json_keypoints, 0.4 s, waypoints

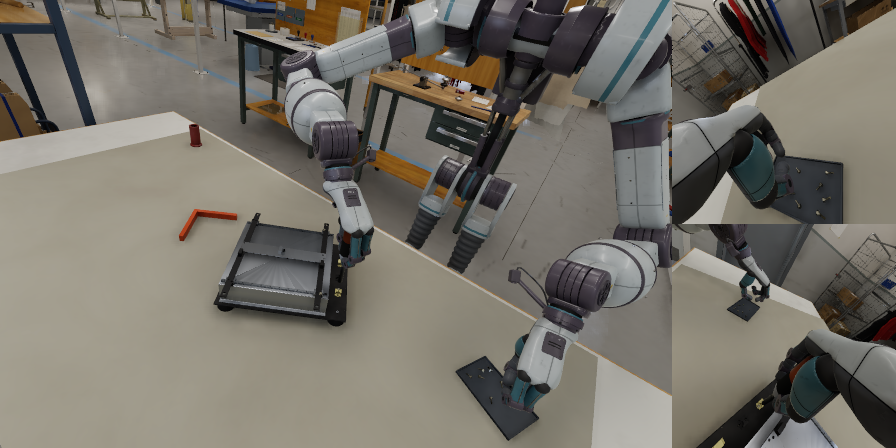R 587 -88 161, 0 0 -100, 50 87 0, 22, tips 21 34 153, 34 76 154, 8 77 154. L 568 325 55, 9 -1 -100, -98 -20 -9, 1, tips 24 -43 133, 27 -74 135, 9 -54 93. Base. Camera 1074 167 652, -68 -42 -60, -61 78 15
{"right": {"points": [587.1, -87.5, 281.4, 576.5, -105.9, 161.4, 597.2, -69.6, 161.3], "thumb": [21.0, 34.1, 153.0], "index": [33.6, 76.0, 153.8], "middle": [8.4, 76.7, 154.2]}, "left": {"points": [556.9, 326.3, 174.3, 557.4, 322.6, 53.9, 578.2, 326.9, 55.7], "thumb": [24.1, -42.6, 133.4], "index": [26.7, -74.2, 135.1], "middle": [8.8, -54.4, 92.7]}, "base": [0.0, 0.0, 0.000]}

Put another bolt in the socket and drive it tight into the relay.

{"right": {"points": [586.9, -87.4, 282.3, 580.0, -99.5, 162.4, 593.4, -75.9, 162.3], "thumb": [21.5, 59.1, 145.0], "index": [31.9, 66.9, 150.8], "middle": [8.5, 64.2, 148.5]}, "left": {"points": [552.7, 314.8, 174.2, 552.0, 312.0, 53.7, 568.9, 324.8, 55.2], "index": [26.6, -74.1, 135.1], "middle": [8.8, -54.6, 92.5]}, "base": [0.1, -0.1, 0.000]}
